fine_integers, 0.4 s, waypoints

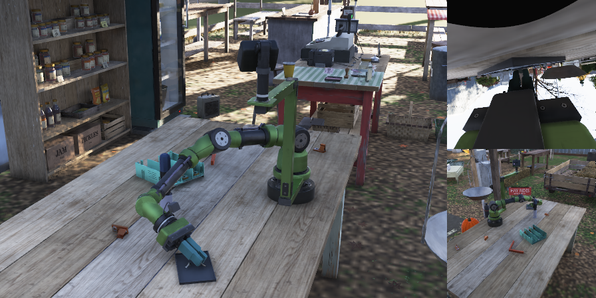R 126 557 26, -84 24 -48, -28 -96 0, 8. Camera -346 1702 771, 32 -89 -33, -94 -34 1
12553,55659,2645,-25621,3605,15110,819

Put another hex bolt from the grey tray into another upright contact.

13722,55724,10958,-25443,4832,14333,19
